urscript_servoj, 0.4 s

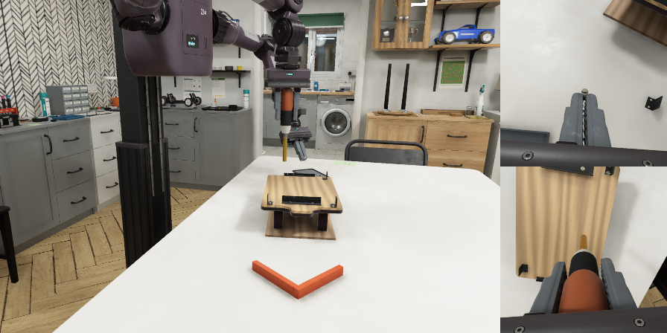R joints 110 30 -115 101 -72 14 38, 482 -127 291, 0 -1 -100, -86 -51 0, 34. L joints 64 72 -116 109 -2 -6 -117, 440 217 103, 47 -48 -74, -72 -70 0, 2. Torso joints 830. Base. Camera 778 -1045 395, -39 89 -25, 92 40 1
servoj([1.9175, 0.5187, -2.0103, 1.7576, -1.2643, 0.2390, 0.6701]) # right
rq_move(175) # right
servoj([1.1203, 1.2516, -2.0227, 1.8940, -0.0372, -0.1029, -2.0402]) # left
rq_move(251) # left
set_torso([0.830])
set_base([0.000, 0.000, 0.0000])

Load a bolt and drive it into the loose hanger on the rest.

servoj([1.9139, 0.3101, -1.9529, 1.6969, -1.2612, 0.2826, 0.6700]) # right
rq_move(254) # right
servoj([0.9231, 1.0984, -2.0149, 1.8608, 0.3930, -0.0911, -2.1411]) # left
rq_move(254) # left
set_base([0.000, 0.000, -0.0003])
